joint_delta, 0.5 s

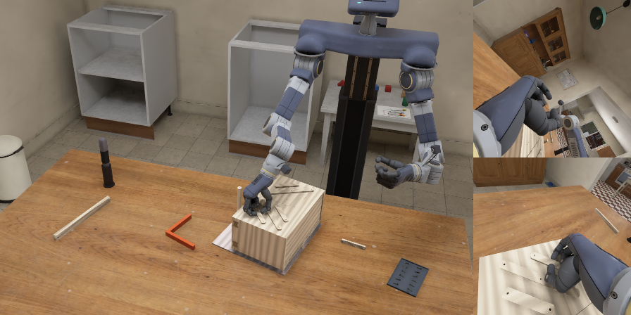R joints 13 57 -34 51 1 -76 77, 716 -242 161, 22 22 -95, 54 -84 -7, 4, tips 17 33 107, 18 58 108, 7 45 63, -10 43 56, -22 42 51. L joints 42 32 -45 81 117 -46 17, 583 98 358, 1 -96 28, -100 -1 0, 12, tips 17 -28 107, 18 -66 108, 6 -44 74, -10 -40 66, -21 -39 59. Torso joints 603. Base. Camera 2016 47 1230, -81 -23 -53, -28 96 2

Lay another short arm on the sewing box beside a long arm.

R500499500499500500501507t500494501i499505500m500500501r500500500l500500500 L500500500501500500500501t501501500i500500500m500500500r500500500l500500500 B500500500
